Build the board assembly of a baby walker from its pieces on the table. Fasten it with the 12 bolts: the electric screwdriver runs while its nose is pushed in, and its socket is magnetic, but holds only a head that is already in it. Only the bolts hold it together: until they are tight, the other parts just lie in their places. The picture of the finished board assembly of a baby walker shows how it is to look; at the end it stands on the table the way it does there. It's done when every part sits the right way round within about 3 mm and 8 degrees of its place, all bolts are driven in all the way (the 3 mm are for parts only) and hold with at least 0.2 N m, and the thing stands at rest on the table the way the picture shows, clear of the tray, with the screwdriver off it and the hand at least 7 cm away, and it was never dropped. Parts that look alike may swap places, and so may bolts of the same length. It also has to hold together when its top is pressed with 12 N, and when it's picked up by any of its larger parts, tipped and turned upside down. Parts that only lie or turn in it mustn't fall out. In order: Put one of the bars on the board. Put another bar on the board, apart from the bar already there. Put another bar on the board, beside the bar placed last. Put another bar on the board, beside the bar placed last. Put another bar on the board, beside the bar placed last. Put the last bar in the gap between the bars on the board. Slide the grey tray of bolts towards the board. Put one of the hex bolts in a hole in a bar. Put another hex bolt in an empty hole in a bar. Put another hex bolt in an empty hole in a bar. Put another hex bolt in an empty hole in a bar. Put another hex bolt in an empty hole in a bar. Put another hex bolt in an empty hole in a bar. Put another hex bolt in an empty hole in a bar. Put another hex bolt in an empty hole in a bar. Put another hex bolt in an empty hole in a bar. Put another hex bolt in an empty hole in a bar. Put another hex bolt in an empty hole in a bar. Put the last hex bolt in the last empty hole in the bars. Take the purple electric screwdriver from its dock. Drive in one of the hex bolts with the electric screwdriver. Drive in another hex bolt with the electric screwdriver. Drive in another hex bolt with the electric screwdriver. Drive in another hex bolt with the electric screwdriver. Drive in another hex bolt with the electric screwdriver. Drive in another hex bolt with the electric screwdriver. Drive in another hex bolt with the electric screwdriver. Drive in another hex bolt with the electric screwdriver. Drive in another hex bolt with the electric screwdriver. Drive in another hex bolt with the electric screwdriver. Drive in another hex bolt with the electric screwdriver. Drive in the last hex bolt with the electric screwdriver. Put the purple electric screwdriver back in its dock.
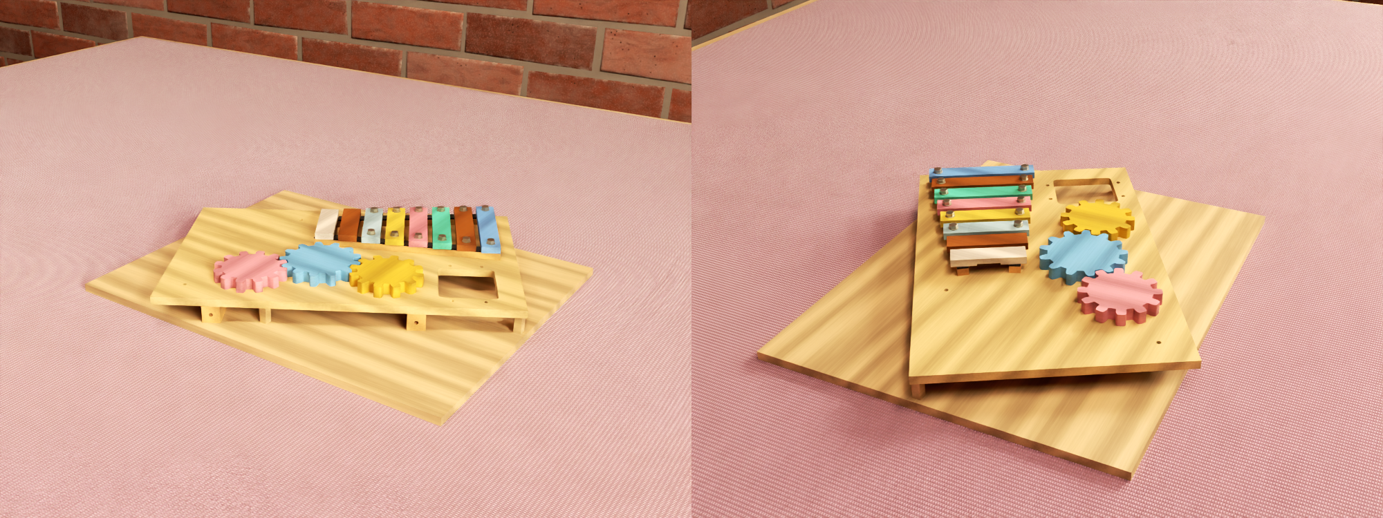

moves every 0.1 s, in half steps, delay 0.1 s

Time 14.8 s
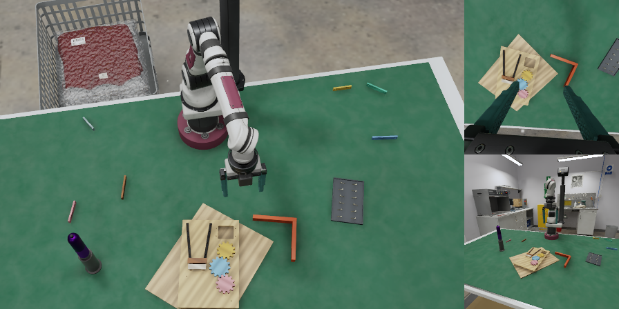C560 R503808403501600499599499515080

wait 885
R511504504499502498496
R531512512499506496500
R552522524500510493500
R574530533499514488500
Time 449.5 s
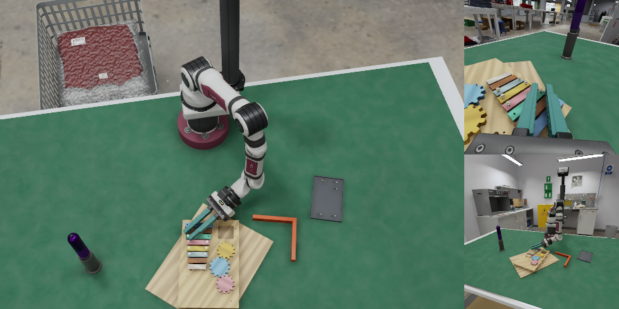C560 R463865396424530442439499579013

R511468504486508488506
R520470510472518479500
R526478515464524472500
R529486516462524468500
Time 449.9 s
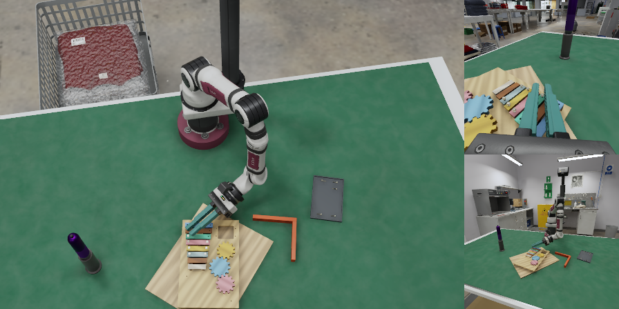C560 R465859397424531444445514582009

R529492516461526467500
R529494516461526467500
R530496517463526467500
R533498518463528467500
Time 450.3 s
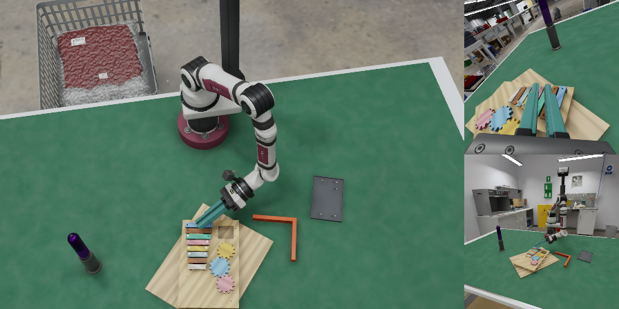C560 R472856401422534448468549581009

R533500518463528467500
R533502518465528469500
R536504518465528469500
R537506517463530467500
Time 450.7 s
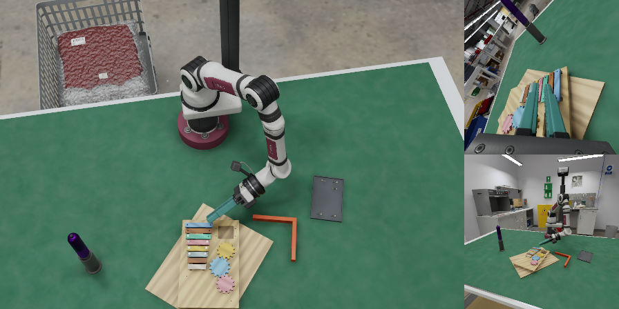C560 R479857405420540455499575567009

R537506520466530468500
R540506520466530468500
R541508519466532468500
R541510519466534468500
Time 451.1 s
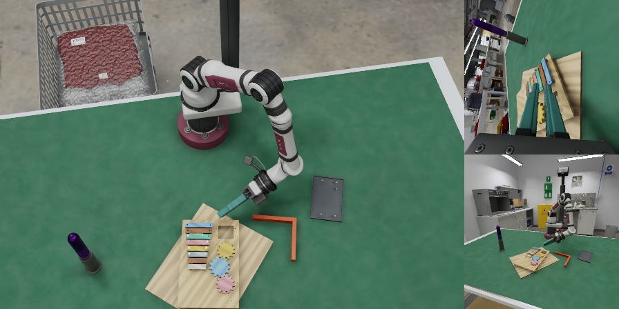C560 R488858409421547460531586541009

R544510520469534468500
R547512520469534468500
R547514520470536470500
R550514520470536470500
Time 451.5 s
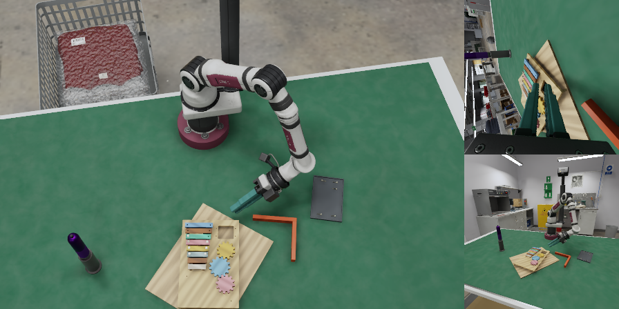C560 R498860414424557467558581508009

R553514521472538469500
R554514520472538469500
R555514521475538469500
R557514520475540469500
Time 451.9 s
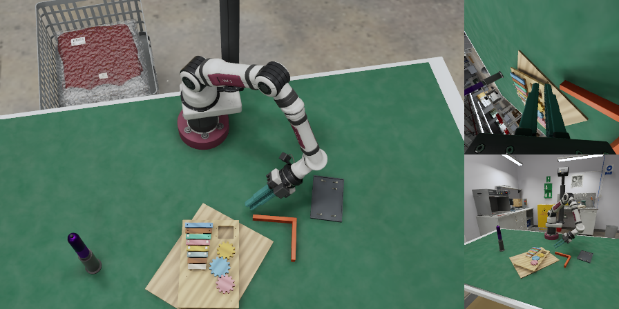C560 R510863418430567474571564472009

R560514521476542471500
R564514523477542469500
R567514523480544470500
R570514521480544470500
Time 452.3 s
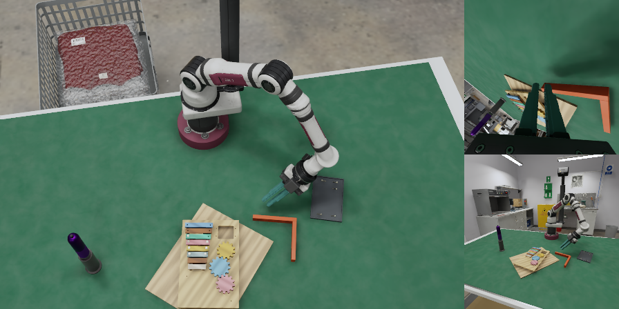C560 R523866423439577481569540440009

R571514519481544471500
R575512521483546470500
R577510523486546471500
R577508520487546472500
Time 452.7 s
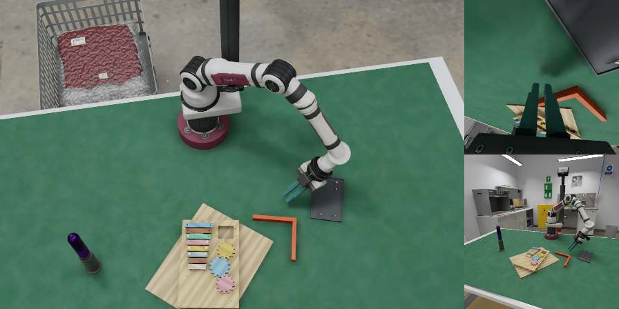C560 R539868428451586488550517415009

R581506519489548471500
R584504520491548472500
R587502520494548472500
R587500520494550472500
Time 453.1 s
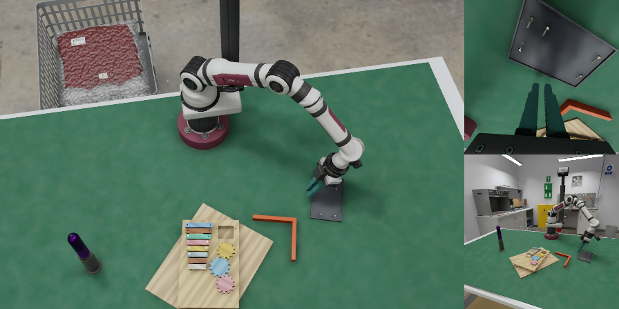C560 R557869432466594496518502402009

R586502519495548474500
R579508516499542476500
R557514510501528482500
R527522503500514490500
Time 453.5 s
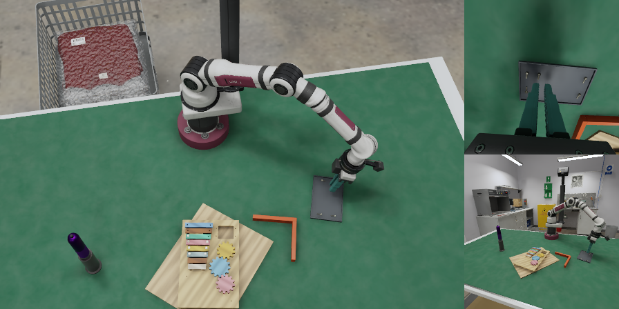C560 R575870437483599502482499402009

R507518500
hold
hold
hold
